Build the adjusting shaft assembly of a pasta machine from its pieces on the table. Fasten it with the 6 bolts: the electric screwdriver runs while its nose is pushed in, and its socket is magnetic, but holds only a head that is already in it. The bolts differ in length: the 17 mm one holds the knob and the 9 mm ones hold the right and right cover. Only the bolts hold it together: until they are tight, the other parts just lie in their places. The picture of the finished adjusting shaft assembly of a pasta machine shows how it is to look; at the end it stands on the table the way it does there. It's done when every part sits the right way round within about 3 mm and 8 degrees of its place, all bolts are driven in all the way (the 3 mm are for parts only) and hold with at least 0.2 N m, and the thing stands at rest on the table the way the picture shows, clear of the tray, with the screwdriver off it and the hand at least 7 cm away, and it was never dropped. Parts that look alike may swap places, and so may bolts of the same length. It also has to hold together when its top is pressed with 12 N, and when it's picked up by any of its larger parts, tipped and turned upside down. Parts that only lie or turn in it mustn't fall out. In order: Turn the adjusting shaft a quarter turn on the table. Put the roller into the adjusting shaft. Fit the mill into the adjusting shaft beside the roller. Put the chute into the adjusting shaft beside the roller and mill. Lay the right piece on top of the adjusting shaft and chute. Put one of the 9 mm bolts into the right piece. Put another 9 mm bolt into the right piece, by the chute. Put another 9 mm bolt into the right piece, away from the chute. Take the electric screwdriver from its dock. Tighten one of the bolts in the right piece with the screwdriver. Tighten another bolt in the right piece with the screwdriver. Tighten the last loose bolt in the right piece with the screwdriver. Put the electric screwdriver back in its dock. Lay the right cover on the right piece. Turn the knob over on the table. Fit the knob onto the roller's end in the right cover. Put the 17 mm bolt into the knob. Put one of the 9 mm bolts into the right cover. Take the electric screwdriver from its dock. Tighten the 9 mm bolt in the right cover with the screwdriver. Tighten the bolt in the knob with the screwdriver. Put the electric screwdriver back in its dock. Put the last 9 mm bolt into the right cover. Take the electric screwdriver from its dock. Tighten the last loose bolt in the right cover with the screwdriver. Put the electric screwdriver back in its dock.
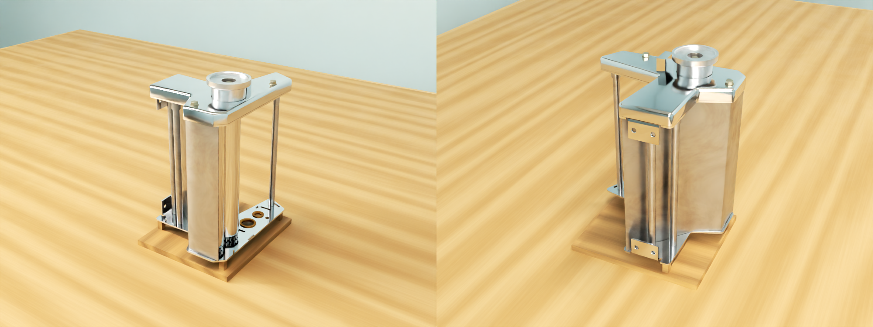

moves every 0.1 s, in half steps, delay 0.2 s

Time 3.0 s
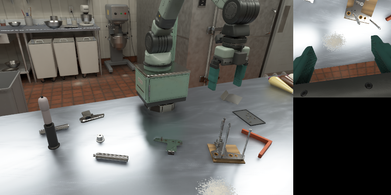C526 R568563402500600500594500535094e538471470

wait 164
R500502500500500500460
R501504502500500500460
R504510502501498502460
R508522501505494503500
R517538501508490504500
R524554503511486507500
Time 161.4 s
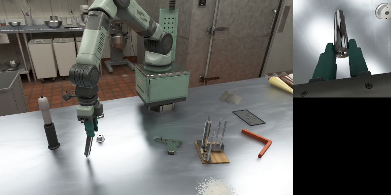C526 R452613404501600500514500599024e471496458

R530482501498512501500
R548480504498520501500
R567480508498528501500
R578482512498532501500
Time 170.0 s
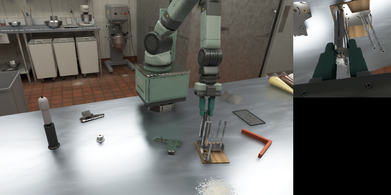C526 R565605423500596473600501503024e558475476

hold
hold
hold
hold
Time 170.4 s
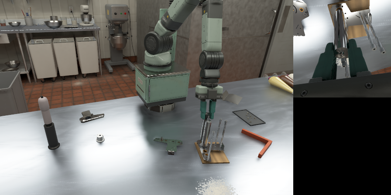C526 R565606421500596473600500503024e558477474

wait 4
R500498500
R500500500
R500504500
R500506500
R500506500
R500506500
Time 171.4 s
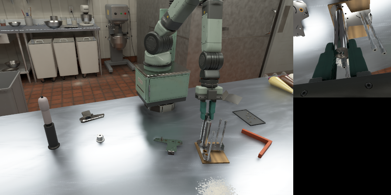C526 R565607421500596473600501503024e558477473

R500498500
hold
hold
hold
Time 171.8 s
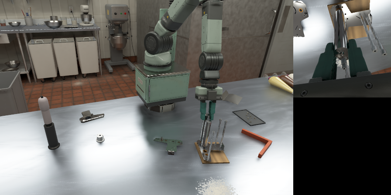C526 R565607421500596473600500503024e558478473

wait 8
R502500499
hold
R501500502
hold
R500500503
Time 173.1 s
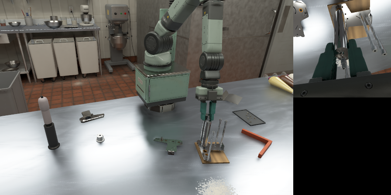C526 R565608421500596474600501503024e559478473

R498500501
R497500503
R496500501
R497500500
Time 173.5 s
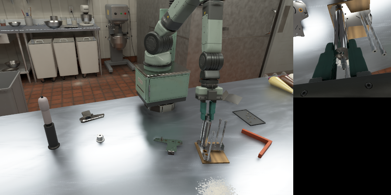C526 R565608421500596473600501503024e559478473

R497500497
hold
R499498496
R502500496
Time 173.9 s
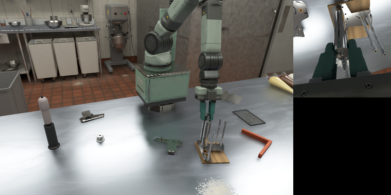C526 R565608421501596473600500503024e558477473

R503500497
R502498499
R500498500
R498498501
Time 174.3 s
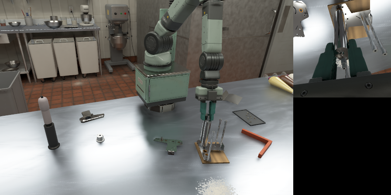C526 R565608421500597474600501503024e559478473

hold
hold
hold
hold
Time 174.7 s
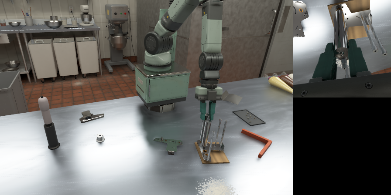C526 R565608421500596473600500503024e558478473

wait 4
R501500502500492500500
R504500502500480500500
R504500502500474500500
R501500502500472500500
R500500500500486500500
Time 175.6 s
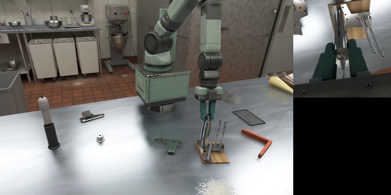C526 R565608422503596473599500512024e557477472

R499500498501510502500
R499500498501524502500
R497500497501526502500
R497500497500526500500
